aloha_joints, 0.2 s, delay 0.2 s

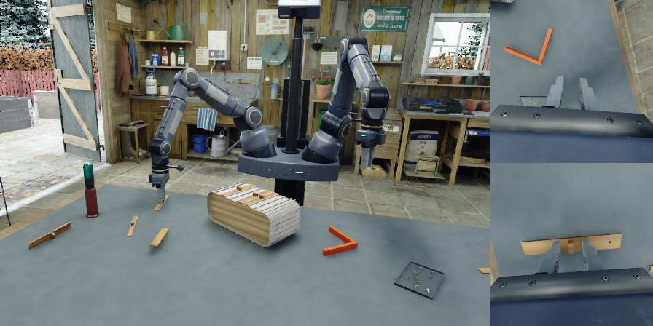R joints 41 45 1 90 -29 35 -119, 415 -483 16, 0 0 -100, 98 21 0, 34. L joints -31 26 -49 97 0 60 44, 452 299 254, 0 0 -100, -85 53 0, 24. Torso joints 532. Base. Camera 1640 137 567, -94 -21 -28, -22 97 3
[-0.537, 0.458, -0.857, 1.692, 0.005, 1.043, 0.768, 0.22, 0.710, 0.780, 0.026, 1.577, -0.506, 0.616, -2.086, 0.31, 0.532, 0.000, 0.000, 0.000]

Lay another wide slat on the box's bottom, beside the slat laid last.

[-0.539, 0.458, -0.858, 1.694, 0.004, 1.042, 0.771, 0.22, 0.710, 0.780, 0.026, 1.577, -0.506, 0.617, -2.085, 0.00, 0.532, 0.000, 0.000, 0.000]
